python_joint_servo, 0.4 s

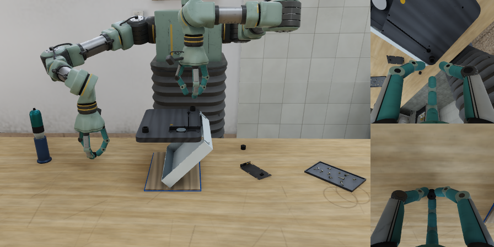R joints 69 51 -79 96 -136 103 133, 499 -309 41, 0 0 -100, 50 86 0, 14, tips 0 -16 145, 12 7 144, -12 7 144. L joints 102 18 -90 106 -113 109 -57, 429 22 234, -2 -1 -100, -35 -94 2, 33, tips 0 25 146, 22 -13 146, -21 -12 147. Torso joints 331. Base. Camera 1417 38 515, -93 -4 -37, -4 100 -1
right.servo_j([1.199, 0.890, -1.382, 1.684, -2.379, 1.800, 2.316])
right.gripper.move(0.014)
right.move_thumb(0.000, -0.016, 0.145)
right.move_index(0.012, 0.007, 0.144)
right.move_middle(-0.012, 0.007, 0.144)
left.servo_j([1.773, 0.317, -1.579, 1.853, -1.966, 1.900, -0.995])
left.gripper.move(0.033)
left.move_thumb(0.000, 0.025, 0.146)
left.move_index(0.022, -0.013, 0.146)
left.move_middle(-0.021, -0.012, 0.147)
torso.move(0.331)
base.move(0.000, 0.000, 0.000)

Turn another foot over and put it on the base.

right.servo_j([1.212, 0.891, -1.382, 1.696, -2.378, 1.815, 2.319])
right.gripper.move(0.000)
right.move_thumb(0.000, -0.010, 0.142)
right.move_index(0.004, 0.003, 0.139)
right.move_middle(-0.005, 0.003, 0.140)
left.servo_j([1.759, 0.339, -1.563, 1.859, -1.956, 1.890, -0.989])
left.gripper.move(0.034)
left.move_index(0.021, -0.012, 0.147)
left.move_middle(-0.022, -0.012, 0.147)
